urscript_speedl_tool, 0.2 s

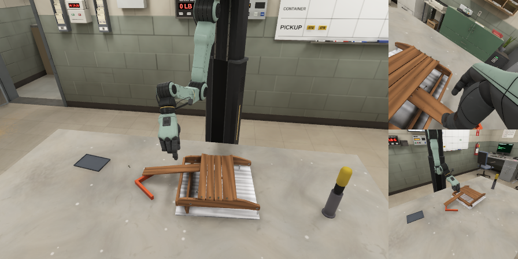R -83 614 814, 14 99 -1, -9 0 -100, 30, tips 19 23 148, 20 90 150, 8 52 90, -14 49 80. Base. Camera 768, -1 53 85, 100 1 0

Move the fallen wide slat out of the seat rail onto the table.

speedl(in_tool([0.000, 0.000, 0.000, 0.00, 0.00, 0.00]), a=5)
rq_move(154)
set_thumb([0.000, -0.072, 0.010])
set_index([-0.003, 0.071, 0.005])
set_middle([0.000, 0.000, 0.000])
set_ring([0.000, 0.000, 0.000])
set_base([0.000, 0.000, 0.00])
